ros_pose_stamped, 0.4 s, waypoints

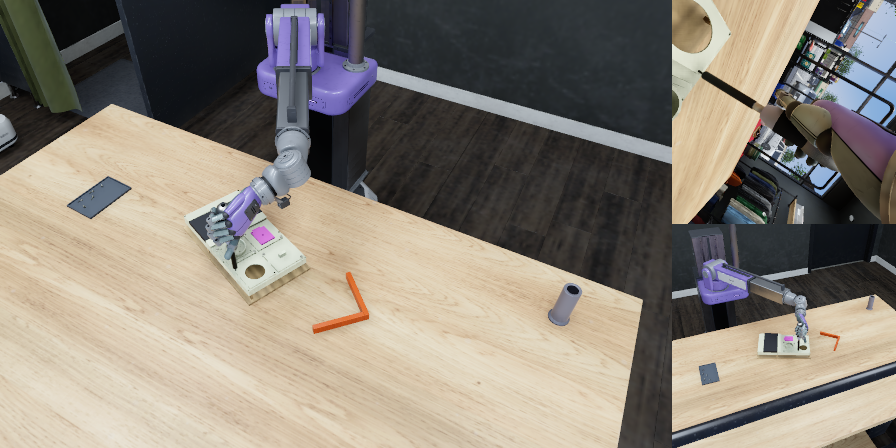R 845 259 188, 41 -86 -30, 88 46 -12, 0, tips 65 96 79, 21 45 88, 5 36 82, -11 35 79, -28 40 74. Base. Camera 1425 892 1021, -62 -33 -71, -48 88 1
pose: {position: {x: 0.8450, y: 0.2586, z: 0.1880}, orientation: {x: 0.386, y: 0.708, z: -0.345, w: 0.480}}
gripper: {position: 0.0000}
thumb: {thumb_x: 0.0652, thumb_y: 0.0955, thumb_z: 0.0791}
index: {index_x: 0.0214, index_y: 0.0448, index_z: 0.0875}
middle: {middle_x: 0.0053, middle_y: 0.0364, middle_z: 0.0825}
ring: {ring_x: -0.0109, ring_y: 0.0347, ring_z: 0.0786}
little: {little_x: -0.0281, little_y: 0.0401, little_z: 0.0741}
base: {forward: 0.0000, left: 0.0000, turn_left: 0.000}

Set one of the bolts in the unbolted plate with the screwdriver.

pose: {position: {x: 0.8438, y: 0.2582, z: 0.1857}, orientation: {x: 0.387, y: 0.709, z: -0.345, w: 0.479}}
thumb: {thumb_x: 0.0644, thumb_y: 0.0947, thumb_z: 0.0808}
index: {index_x: 0.0215, index_y: 0.0438, index_z: 0.0839}
middle: {middle_x: 0.0053, middle_y: 0.0360, middle_z: 0.0777}
ring: {ring_x: -0.0109, ring_y: 0.0343, ring_z: 0.0749}
little: {little_x: -0.0281, little_y: 0.0395, little_z: 0.0726}
